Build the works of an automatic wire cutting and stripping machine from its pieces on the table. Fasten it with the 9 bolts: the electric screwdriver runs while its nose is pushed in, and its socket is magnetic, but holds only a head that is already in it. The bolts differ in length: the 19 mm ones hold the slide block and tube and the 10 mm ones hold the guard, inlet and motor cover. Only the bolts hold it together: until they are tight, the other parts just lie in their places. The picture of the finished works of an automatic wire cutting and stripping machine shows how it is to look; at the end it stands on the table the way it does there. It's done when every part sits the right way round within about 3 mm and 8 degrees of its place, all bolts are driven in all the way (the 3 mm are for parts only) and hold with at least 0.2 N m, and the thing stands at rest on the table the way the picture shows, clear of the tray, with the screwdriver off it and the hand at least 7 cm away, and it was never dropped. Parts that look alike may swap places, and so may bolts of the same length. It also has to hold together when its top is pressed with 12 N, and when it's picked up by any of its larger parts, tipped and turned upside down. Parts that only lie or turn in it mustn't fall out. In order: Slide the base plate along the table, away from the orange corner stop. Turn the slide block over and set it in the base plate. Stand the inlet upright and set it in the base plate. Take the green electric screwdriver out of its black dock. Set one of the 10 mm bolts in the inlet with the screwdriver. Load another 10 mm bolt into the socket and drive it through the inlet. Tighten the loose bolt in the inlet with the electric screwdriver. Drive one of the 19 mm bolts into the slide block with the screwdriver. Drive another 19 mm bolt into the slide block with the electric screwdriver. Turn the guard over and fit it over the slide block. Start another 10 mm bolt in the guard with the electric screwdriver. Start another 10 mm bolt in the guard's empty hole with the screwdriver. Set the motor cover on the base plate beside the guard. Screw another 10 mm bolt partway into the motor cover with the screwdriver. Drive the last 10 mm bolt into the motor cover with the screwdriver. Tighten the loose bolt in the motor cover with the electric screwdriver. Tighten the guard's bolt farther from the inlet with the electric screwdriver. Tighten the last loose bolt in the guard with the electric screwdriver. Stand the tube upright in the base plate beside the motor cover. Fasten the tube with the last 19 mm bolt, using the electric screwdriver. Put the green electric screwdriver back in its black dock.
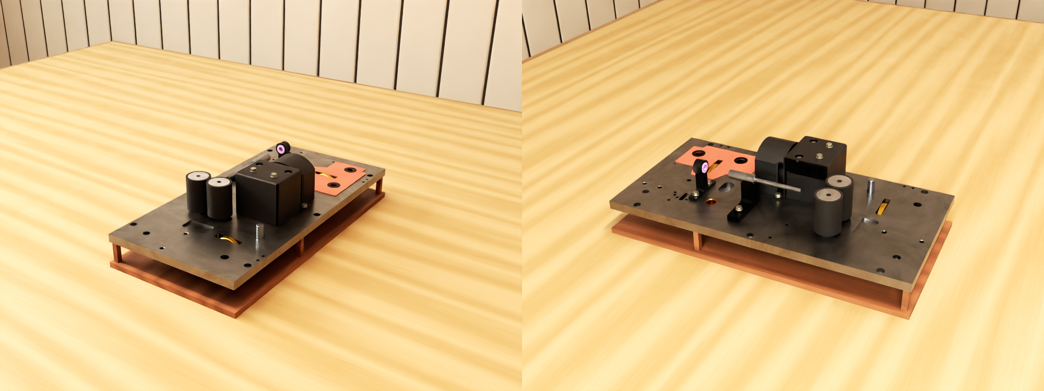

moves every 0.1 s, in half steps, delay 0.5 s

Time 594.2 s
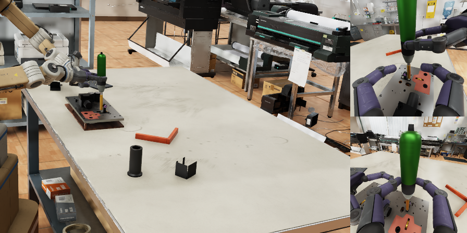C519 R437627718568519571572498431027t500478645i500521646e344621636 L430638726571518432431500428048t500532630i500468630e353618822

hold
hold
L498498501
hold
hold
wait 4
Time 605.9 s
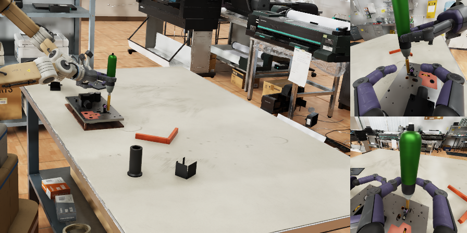C519 R446628721566525571573502431027t500478645i500521646e352617642 L434640731571517432430500428047t500532630i500468630e352617825

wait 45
R497496502
R497498502
R496500501
R496500501
R497498502
R497498502
hold
R497500500
R494500499
R496500501
R498496501
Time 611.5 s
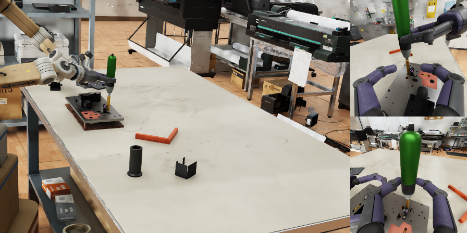C519 R446629721566525571573502431027t500478645i500521646e352618642 L434640731571517432430500428047t500532630i500468630e352617825

R498496501
hold
hold
hold
hold
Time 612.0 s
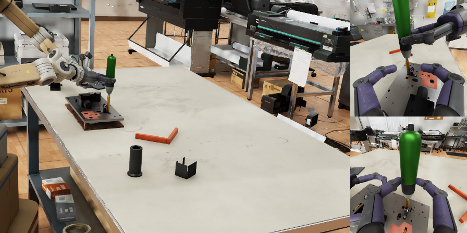C519 R445629721566525571573501431027t500478645i500521646e351618642 L434640731571517432430500428047t500532630i500468630e352617825

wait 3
L505496494
R497498500 L520494483
R499500498i500461479 L534490472
L544486465
L546486464
L539488469i500501500
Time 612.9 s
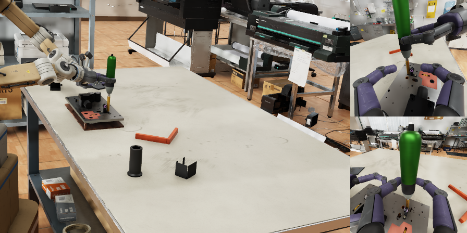C519 R445629721566525571573501431027t500478645i500521646e352618642 L434640731571517432430500428047t500532630i500468630e352617825

L528490477t500496500i500505500
L517492485
Li500505500
L500496500t500494500i500505500
Li500505500
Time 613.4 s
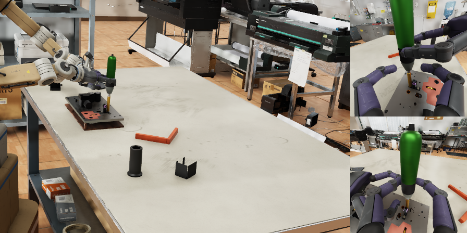C519 R446629721566525571573502431027t500478645i500521646e352618642 L444638723571517431430500428047t500532630i500468630e357614814

Li500505500
Lt500500501i500505500
R496500501 Lt500499499i500506498
R496502501 L496498501t500492495i500515492
R497504502 L496502501t500485492i500523486
